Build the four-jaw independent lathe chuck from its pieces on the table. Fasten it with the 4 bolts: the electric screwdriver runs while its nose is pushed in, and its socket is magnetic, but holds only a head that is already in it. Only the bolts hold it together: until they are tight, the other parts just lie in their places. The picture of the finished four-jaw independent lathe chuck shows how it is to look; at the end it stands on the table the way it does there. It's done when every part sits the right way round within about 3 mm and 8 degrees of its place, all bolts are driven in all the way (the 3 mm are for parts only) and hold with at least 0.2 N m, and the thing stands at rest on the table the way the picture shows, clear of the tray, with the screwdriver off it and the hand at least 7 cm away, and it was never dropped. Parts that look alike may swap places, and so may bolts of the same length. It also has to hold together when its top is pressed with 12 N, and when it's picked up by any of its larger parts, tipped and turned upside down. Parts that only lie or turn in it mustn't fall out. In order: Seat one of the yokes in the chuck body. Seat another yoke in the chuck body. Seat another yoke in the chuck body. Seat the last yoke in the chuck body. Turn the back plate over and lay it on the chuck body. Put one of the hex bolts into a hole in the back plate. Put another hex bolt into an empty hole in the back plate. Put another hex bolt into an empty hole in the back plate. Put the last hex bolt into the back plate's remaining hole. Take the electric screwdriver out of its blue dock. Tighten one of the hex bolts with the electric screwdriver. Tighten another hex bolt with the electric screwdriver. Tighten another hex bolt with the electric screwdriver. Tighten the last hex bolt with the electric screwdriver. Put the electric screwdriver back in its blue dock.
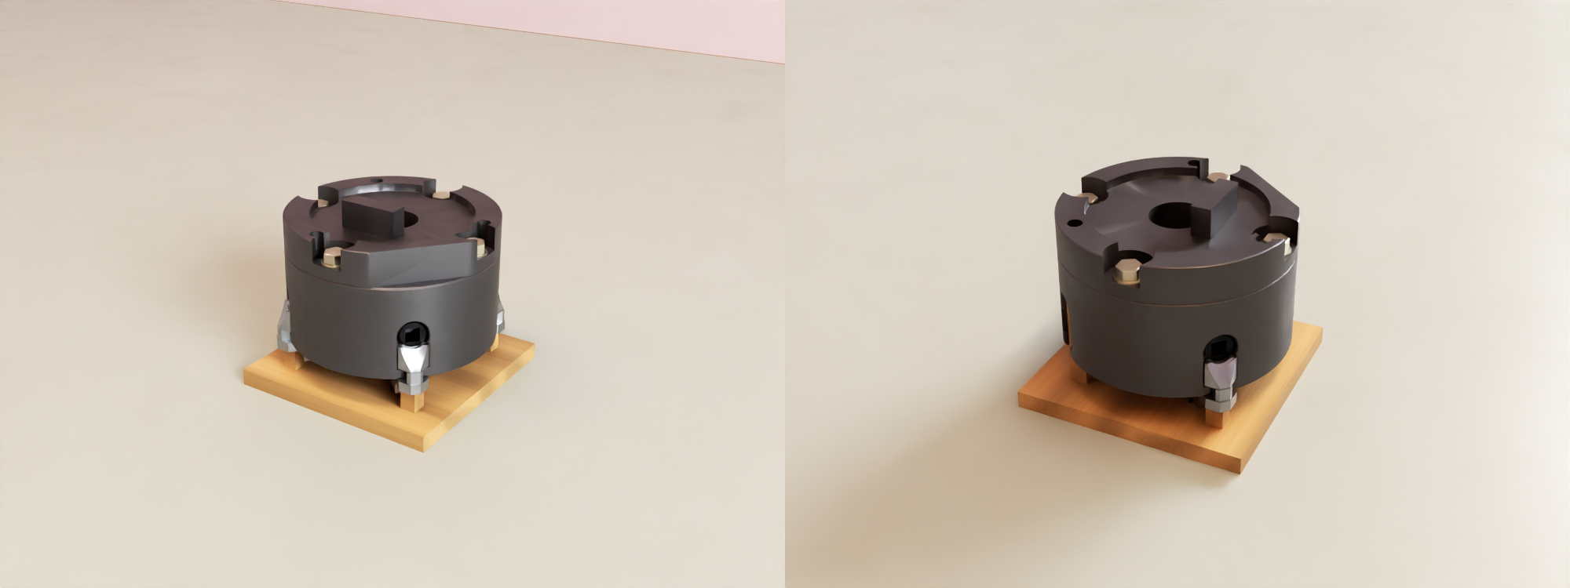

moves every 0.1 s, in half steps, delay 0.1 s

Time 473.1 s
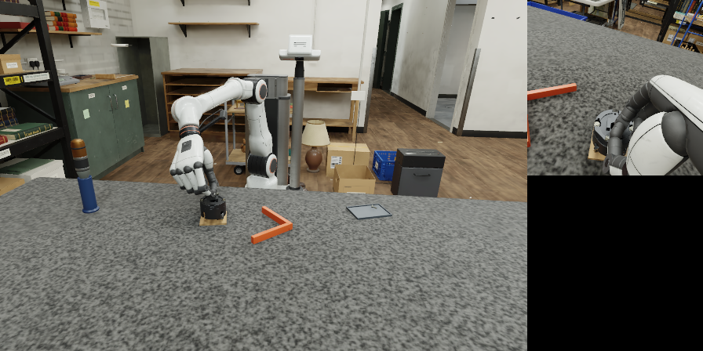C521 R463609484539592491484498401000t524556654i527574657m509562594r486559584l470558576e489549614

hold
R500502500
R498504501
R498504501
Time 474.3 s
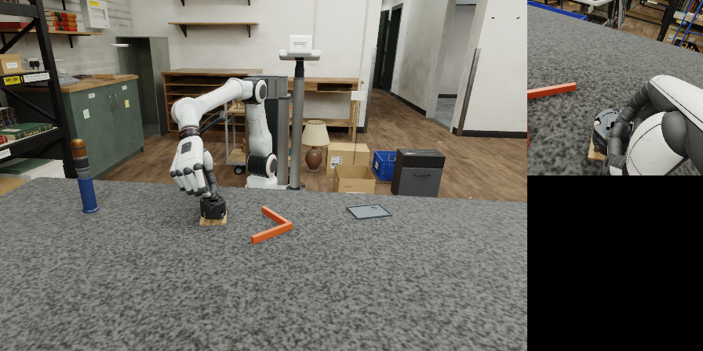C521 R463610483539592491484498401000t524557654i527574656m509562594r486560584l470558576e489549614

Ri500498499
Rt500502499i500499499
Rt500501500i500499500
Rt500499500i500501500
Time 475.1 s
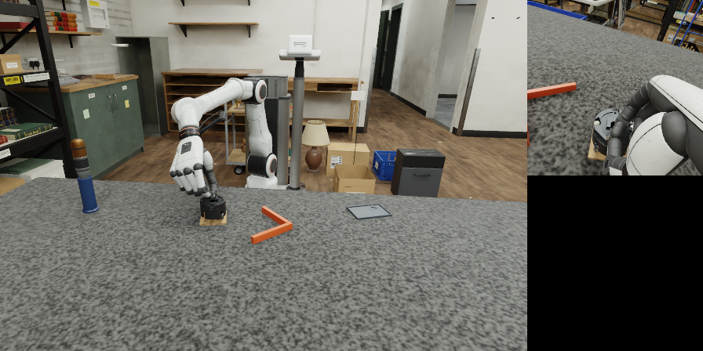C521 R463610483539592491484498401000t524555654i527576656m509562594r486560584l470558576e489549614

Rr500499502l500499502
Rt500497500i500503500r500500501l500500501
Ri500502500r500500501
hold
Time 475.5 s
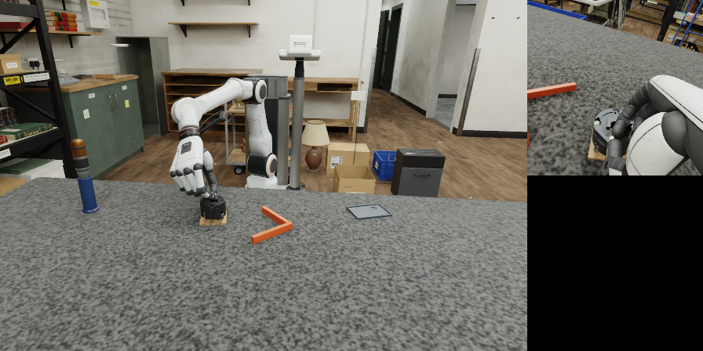C521 R463610483539592491484498401000t524552654i526581656m509562597r486559586l470557578e489549614

Rm500499501r500500501l500500501
Rt501501500m500499504r500499504l500499503
R501494502m500500506r500499505l500499504
R499488503m500500506r500499505l500499504
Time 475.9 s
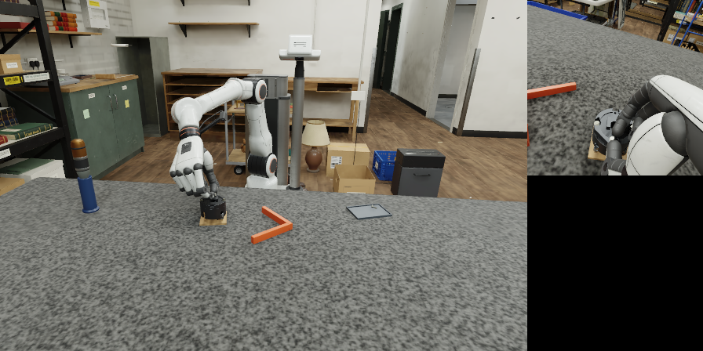C521 R463610484539592491484498401000t524552654i526581657m509561601r486558590l470556581e489549614

R495482503l500500503
R487482505r500500502l500500502
R480480506m500500501
R478478505t500499500
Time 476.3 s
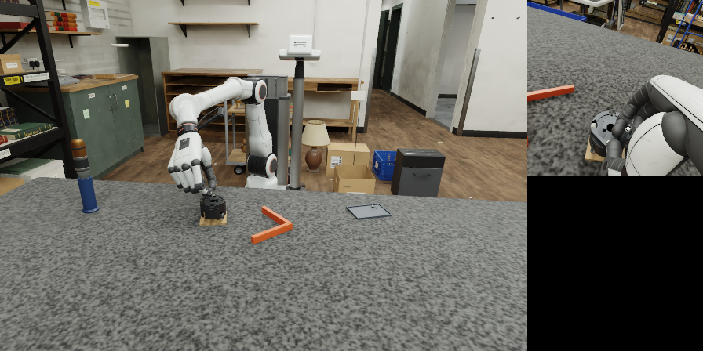C521 R460606484539592491484497401000t525552654i526582657m509561605r486557593l470556584e488549614

R476482506500502500500
R477486508
R481490508
R488494504
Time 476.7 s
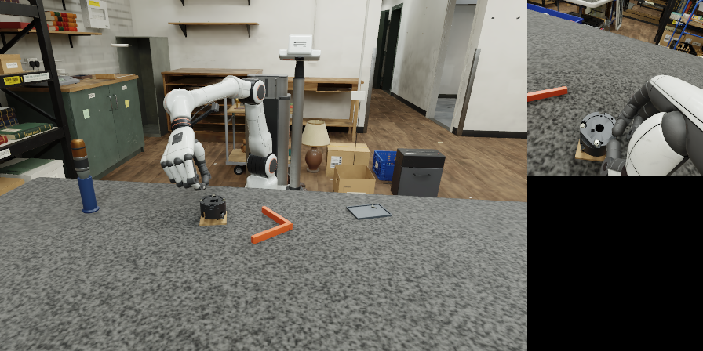C521 R456603485539592491483497402000t525551654i526582657m509561605r486558593l470556584e487549613

hold
hold
hold
hold
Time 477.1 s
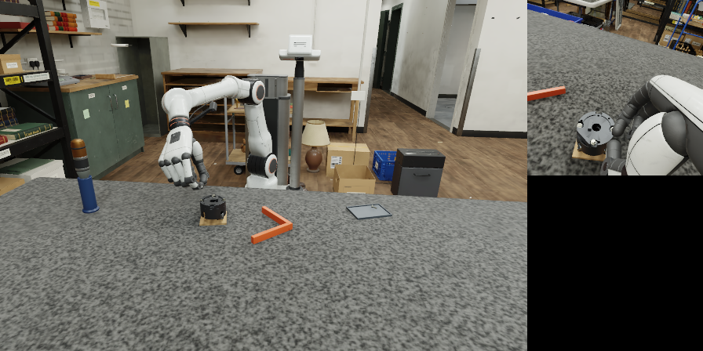C521 R455603485539592491483498402000t525551654i526582657m509561605r486558593l470556584e487549613

hold
hold
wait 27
R508494502501500502500
R520490503504500503500
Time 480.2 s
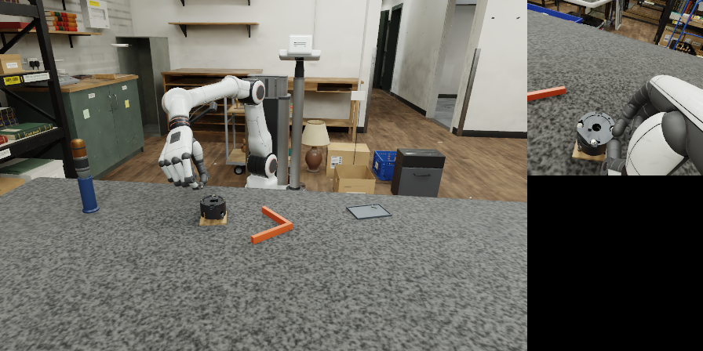C521 R455603485538592491483498402000t525551654i526582657m509561605r486558593l470556584e487549613

R542482503506502503500t500501500
R562478501508502507500
R582474501510504510500
R597474503514506513500
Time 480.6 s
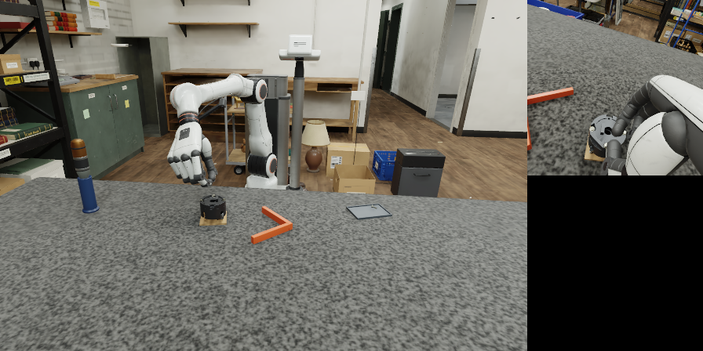C521 R465599486535594495481502402000t525552654i526582657m509561605r486558593l470556584e492548616

R606480503516506512500
R606490500514506513500
R611500500514506513500
R614504501511508512500
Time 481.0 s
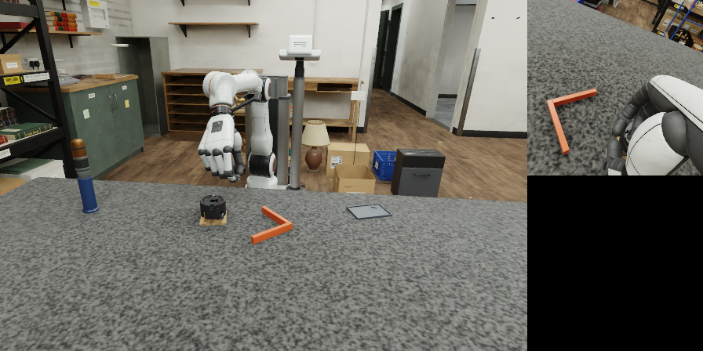C521 R488597487525597504475510404000t525552654i526582657m509561605r486558593l470556584e497547619

R614510501510508510500
R612512502508508511500
R612514502508510511500
R613514503506512511500
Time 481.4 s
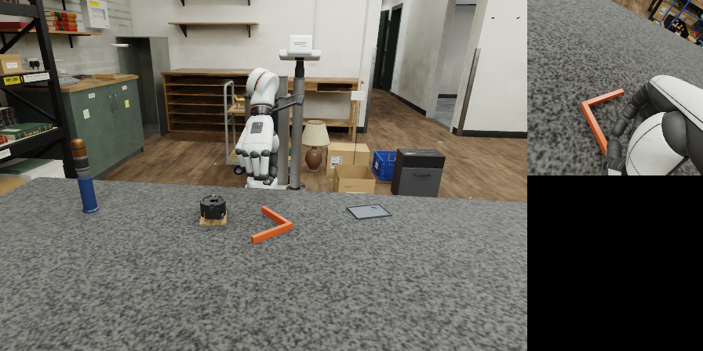C521 R512599487516598509467514407000t525552654i526582657m509561605r486558593l470556584e501547617

R610516507505512509500
R613520508503512510500
R614520510500514509500
R608520511500514509500
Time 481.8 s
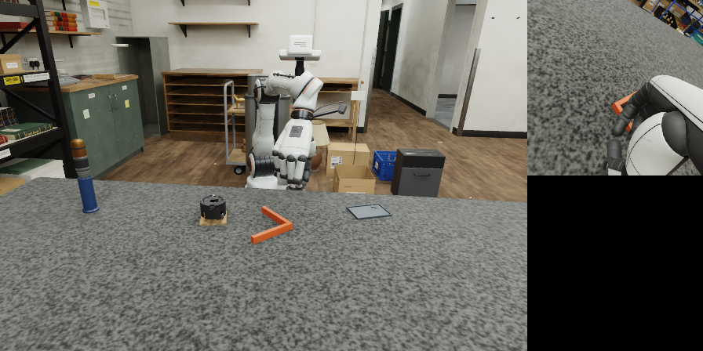C521 R536603489509599510457513411000t525552654i526582657m509561605r486558593l470556584e507549611

R606522512498516508500
R605528510496516509500
R603530511495516507500
R602530518492516506500
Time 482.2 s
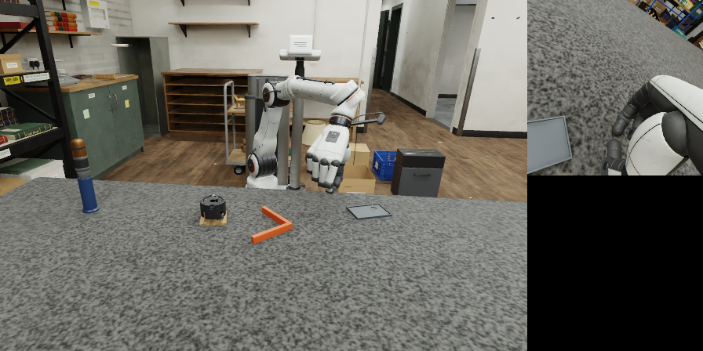C521 R559609491503600506445506417000t525552654i526582657m509561605r486558593l470556584e518553604

R595528522491514505500
R586524520491512505500
R564520514493510504500
R545514508496506500500
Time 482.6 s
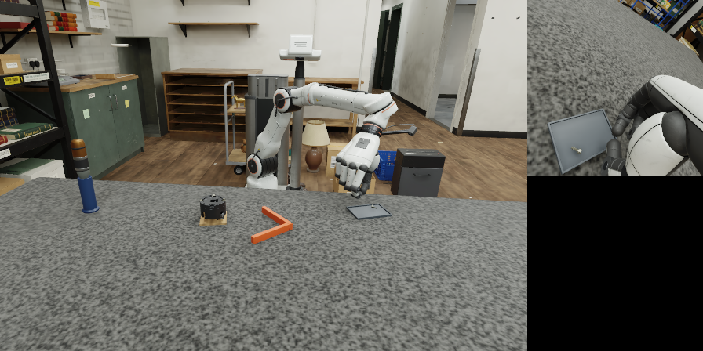C521 R579615495498600499436498423000t525552654i526582657m509561605r486558593l470556584e529557601

R523506506497502499500
hold
R498498501
hold
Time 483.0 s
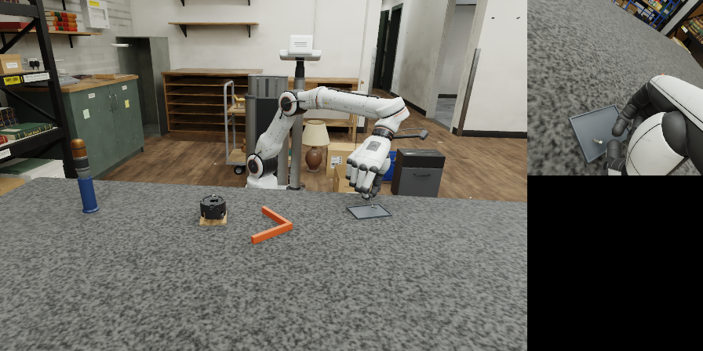C521 R583616496498600496434496425000t525552654i526582657m509561605r486558593l470556584e531558600

hold
hold
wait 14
R501500502
R503502501
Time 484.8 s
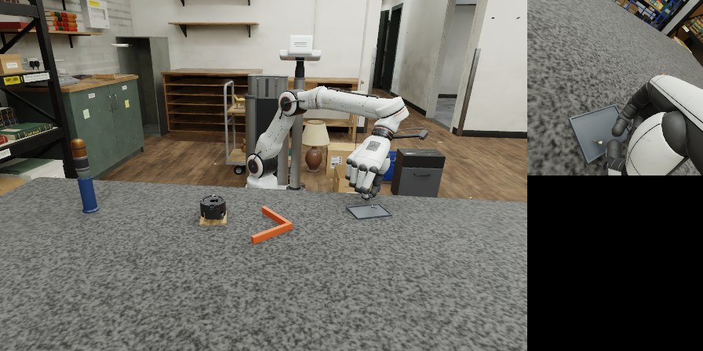C521 R584616496498600497434496425000t525552654i526582657m509561605r486558593l470556584e531558600

R503506501500498500500
R504506498500496500500
R504506498
R505506497500496500500
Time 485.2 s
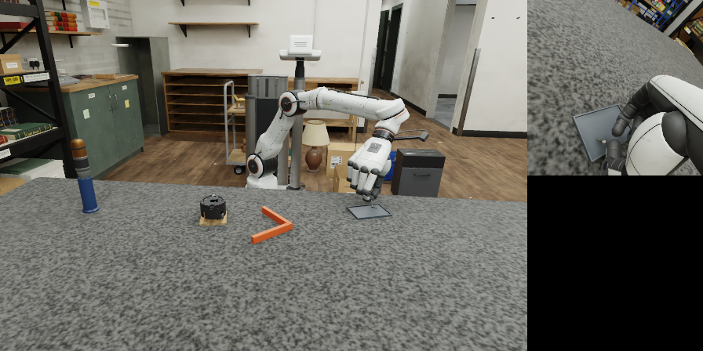C521 R585618495498600497436496423000t525552654i526582657m509561605r486558593l470556584e531559600

R504506498
R504506498500498500500
R504506498499496498500
R504506498
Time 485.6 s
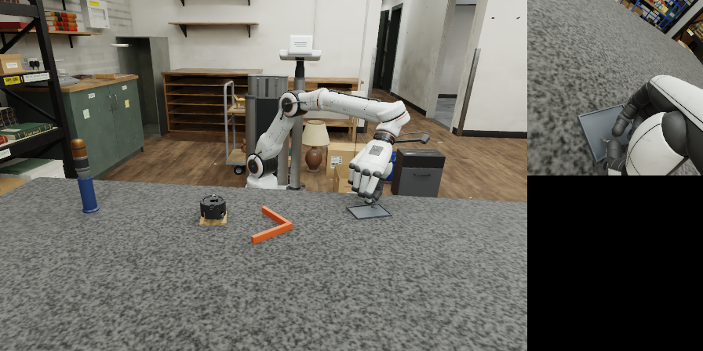C521 R586620495498600497438496422000t525552654i526582657m509561605r486558593l470556584e532559600

R503504496499498498500
R504506495500498500500
R503506496500498500500
R502506499500498500500
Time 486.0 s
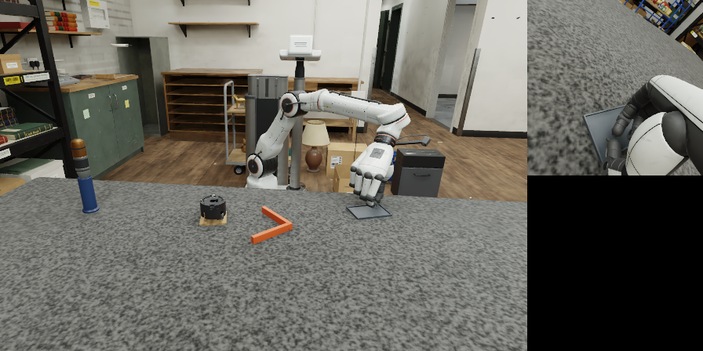C521 R587622494498600497439497421000t525552654i526582657m509561605r486558593l470556584e532559599

R501506502
R499508503
R499506503
R498504501
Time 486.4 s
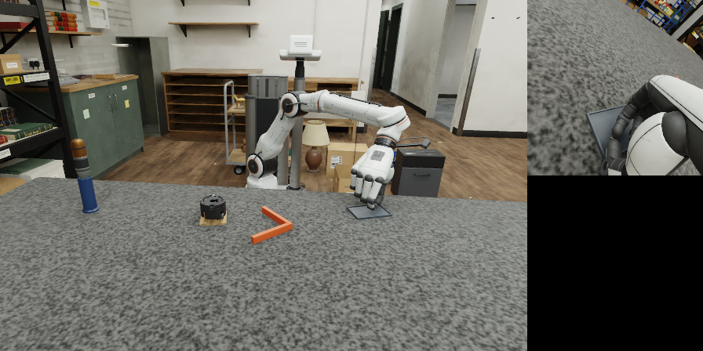C521 R587623494498600497440497420000t525552654i526582657m509561605r486558593l470556584e532559599

R498504501
hold
R498498501
hold
hold
hold
Rt499499501
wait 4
R496498502t500505500i500495500
hold
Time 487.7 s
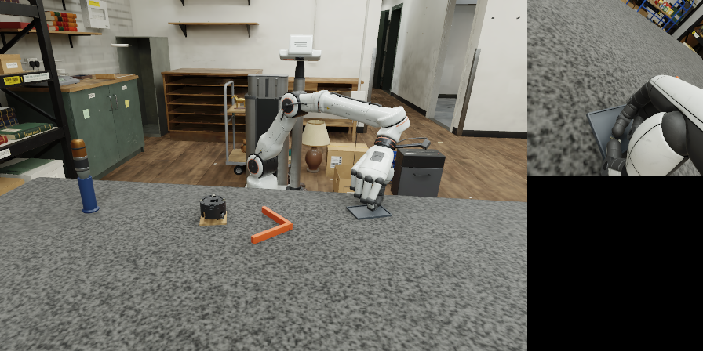C521 R587624494498600497440497420000t524552655i526581657m509561605r486558593l470556584e532560599

R496498500i500495500
Rt500504500i501495500
R498500501t500500499i500498499
Rt500502498i500497498m500500496r500500496l500500497
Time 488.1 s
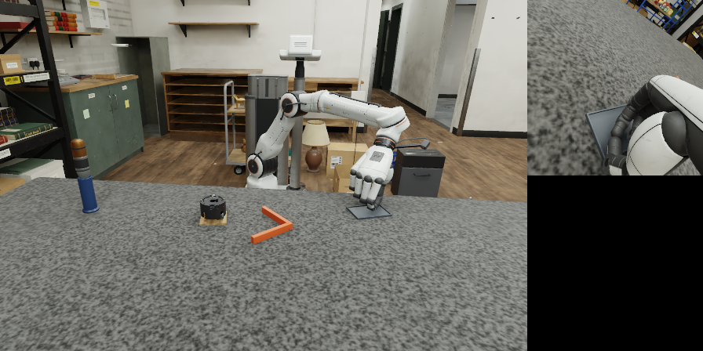C521 R587623493498600497440497420000t524558655i526576657m509561605r486558593l470556584e532559599

Rt500503498i500497498m500499495l501500496
Rr500500496
Rm500500495r500500496l500501496
Rr500500496
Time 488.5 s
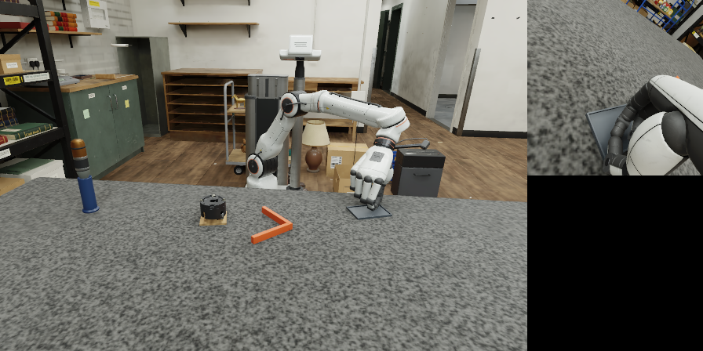C521 R587624493498600497440497420000t524558654i526575656m509561600r486558589l471556581e532559599

Rm500501496r500501496l500501497
Rm500501497l500501498
R498498501r499502498l500501498
R498494501
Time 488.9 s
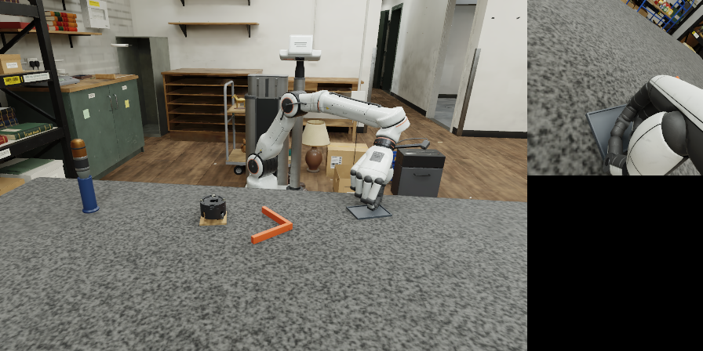C521 R587624493498600497440497420000t524558654i526575656m510562595r486558585l470557577e532559599

R498488501
R495482503
R492478506
R489476508499500498500
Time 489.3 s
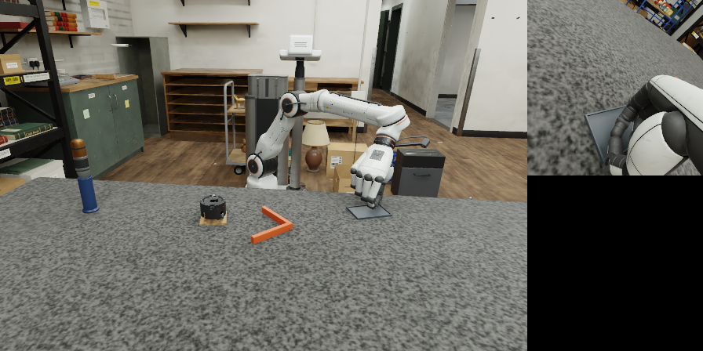C521 R586621494498600497440497420000t524558654i526575656m510562595r485559584l470558576e532559599

R487476509
R487480509
R489484508
R490490507
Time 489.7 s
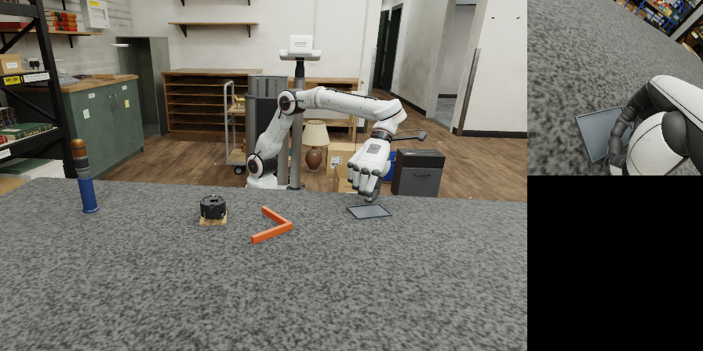C521 R584617495499600497440497420000t524558654i526575656m510562595r485560584l470558576e529557602

R494494506
hold
hold
hold
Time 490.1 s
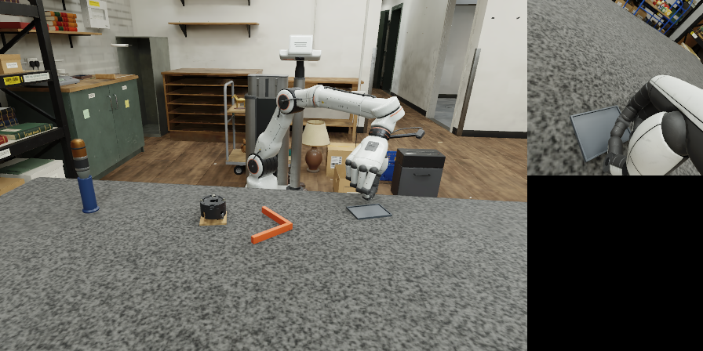C521 R583616496499600497440497420000t524558654i526575656m510562595r485560584l470558576e529557602

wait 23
R498494501
R499488503
R499482503
R499476503t501502500
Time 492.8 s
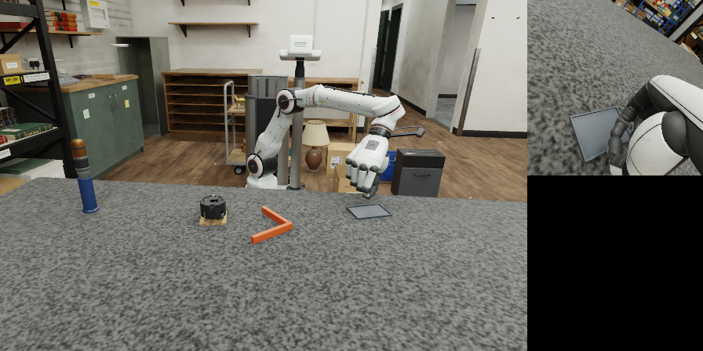C521 R583614496499600497440497420000t524558654i526575656m510562595r485560584l470558576e529557602

R496474502
R498478501
R498486501t500502499
hold
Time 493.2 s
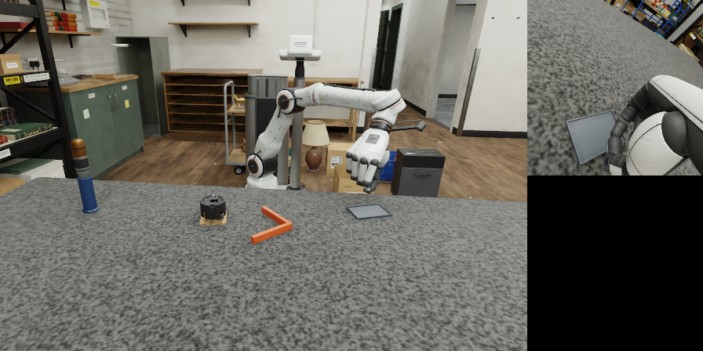C521 R583610496499600497440497420000t525558654i526575656m510562595r485560584l470558576e529557602

hold
hold
hold
R499496503
R499492503
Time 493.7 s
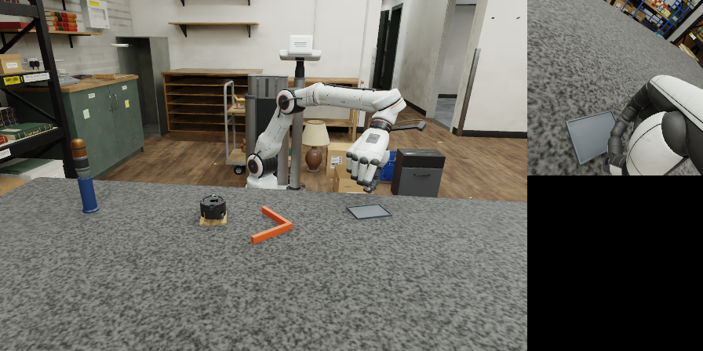C521 R583610496499600497440497420000t525558654i526575656m510562595r485560584l470558576e529557602

R498486501e500488500
R498478501e500478500
R498472501e500470500
R498466501e500466500
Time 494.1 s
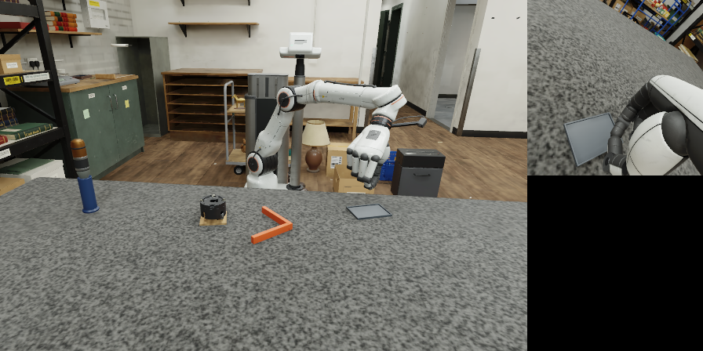C521 R583606496499600497440497420000t525558654i526575656m510562595r485560584l470558576e529553602

R498458501e500460500
R499452503e500454500
R499446503e500448500
R498438501e500440500
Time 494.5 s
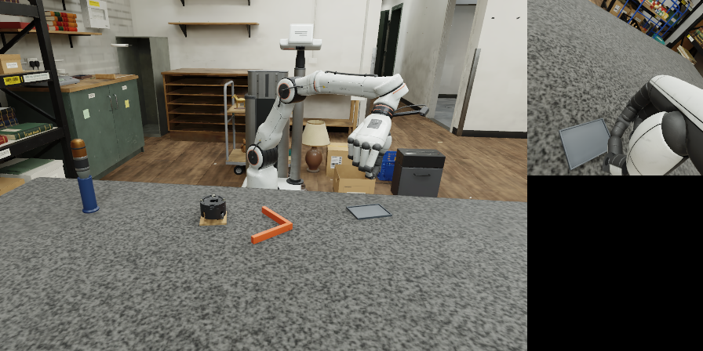C521 R583597496499600497440497420000t525558654i526575656m510562595r485560584l470558576e529546602

R498434501e502430499
R498430501e502420499
R498428501e502408499
R498424501e502396499
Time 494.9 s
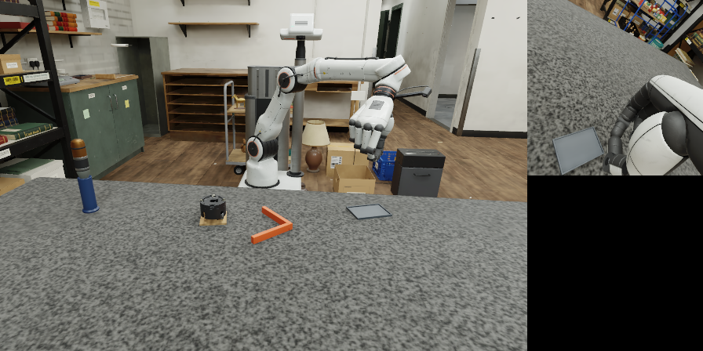C521 R583581496499600496440496420000t525558654i526575656m510562595r485560584l470558576e529533602

R500424500e504382498
R500422500e504370495
R500422500e504356495
R502420499e504342495
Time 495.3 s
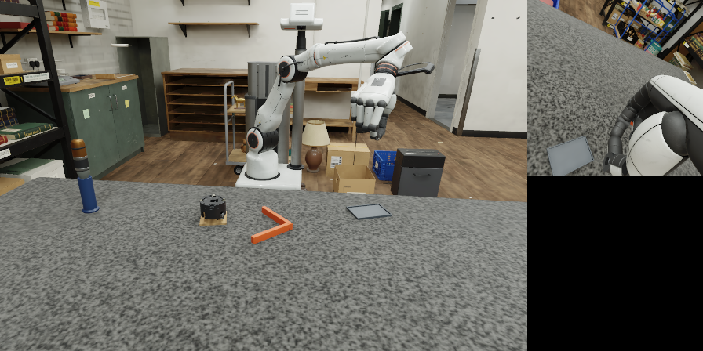C521 R583564496500600495441496420000t525558654i526575656m510562595r485560584l470558576e528523602

R501420497e504330495
R501424497e504318495
R503426496e504306495
R504430498e506300494
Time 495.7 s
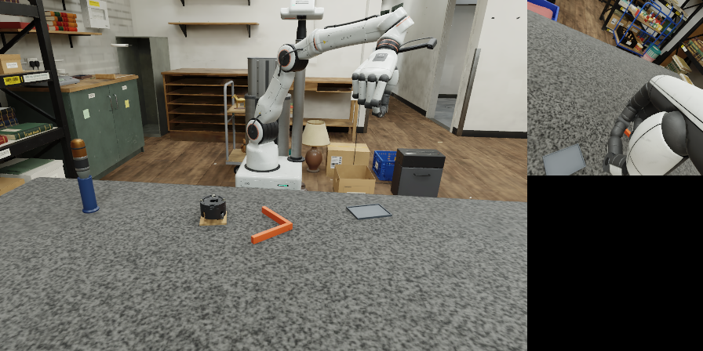C521 R583548496501600494441495419000t525558654i526575656m510562595r485560584l470558576e528513603

R504434498e506294494
R503438496e504288495
R504444495e506288494
R504448495e506288494
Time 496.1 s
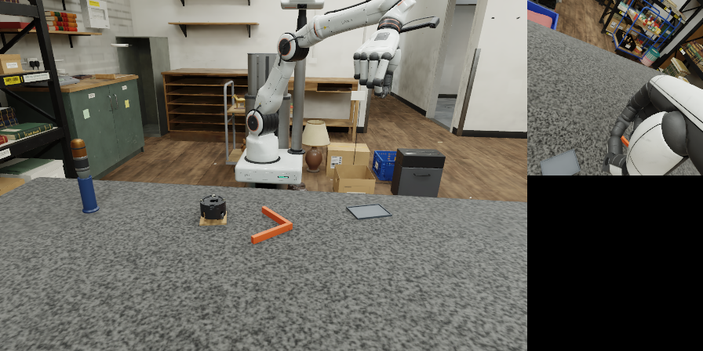C521 R583535497502600493442495419000t525558654i526575656m510562595r485560584l470558576e528503603

R504456495e506294494
R504462495i501497498e504300495
R504470495e504310495
R503478496e504326495
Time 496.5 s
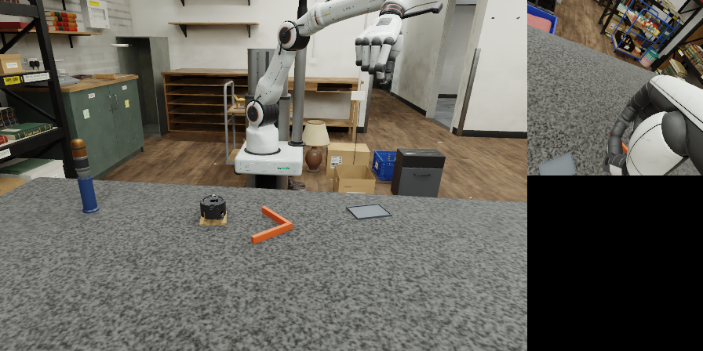C521 R583528497501600494441495419000t525558654i527575656m510562595r485560584l470558576e528493602

R503486496e504342495
Re504362495
Re504382495
Re504402495
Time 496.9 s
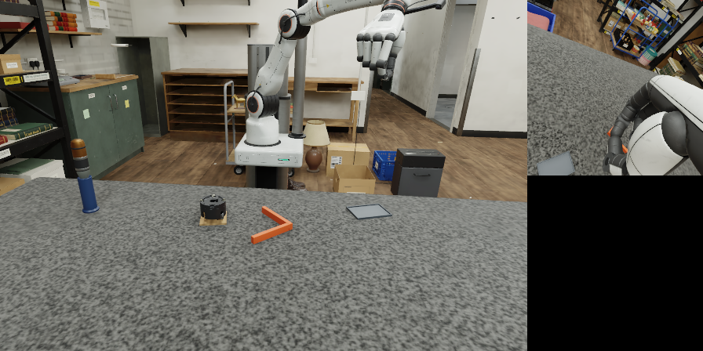C521 R583527496500600495441496420000t525558654i527575656m510562595r485560584l470558576e528483602

Re504420495
Re504440498
hold
B507500500
